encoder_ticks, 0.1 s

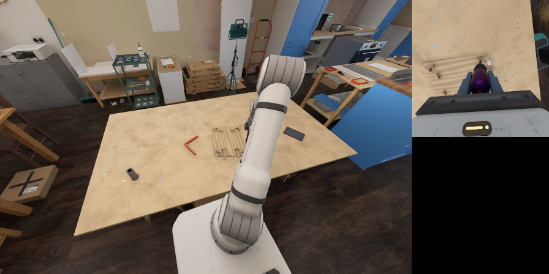R joints 38 37 106 -3 36 -106, 471 -328 168, 0 -4 -100, -94 33 -1, 35. Torso joints 554. Base. Head -19 48. Camera -2 125 824, 64 -21 -74, -32 -95 0
2477,2463,3259,2010,2459,841,35,554,0,0,2048,1837,2593

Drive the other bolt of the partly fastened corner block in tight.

2477,2468,3258,2007,2459,844,0,554,0,0,2048,1839,2593
